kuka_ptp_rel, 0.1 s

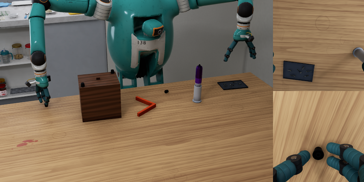R joints 83 104 -127 96 -71 38 -30, 260 -600 795, 0 0 -100, -92 -40 0, 24, tips 0 -21 146, 12 20 147, -12 20 147. L joints 97 79 -86 90 -76 84 -59, 490 361 1012, 0 1 -100, 0 -100 -1, 126, tips 0 75 145, 12 -74 147, -12 -74 147. Torso joints 482. Base. Camera 1937 -558 1650, -86 23 -45, 26 96 -1

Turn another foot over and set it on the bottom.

R: PTP_REL {A1 -0.67, A2 -0.62, A3 -0.12, A4 -0.34, A5 0.43, A6 -0.83, A7 -0.20}
R: GRIP(20.5)
R: SET_thumb({thumb_x 0.0, thumb_y 3.6, thumb_z 0.0})
R: SET_index({index_x 0.0, index_y -3.8, index_z 0.1})
R: SET_middle({middle_x 0.0, middle_y -3.1, middle_z 0.0})
